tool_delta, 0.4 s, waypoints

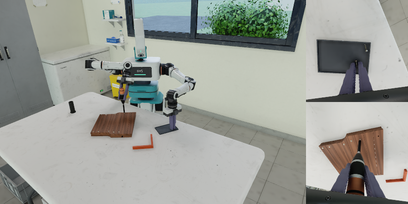R -272 703 1535, -21 84 -50, 92 0 -39, 36. L 105 858 1337, 1 100 0, 83 -1 55, 9. Base. Camera 875, -2 44 90, 100 4 0

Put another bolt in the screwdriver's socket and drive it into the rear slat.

R500500500500500500464 L501501502500500500501 B500500500
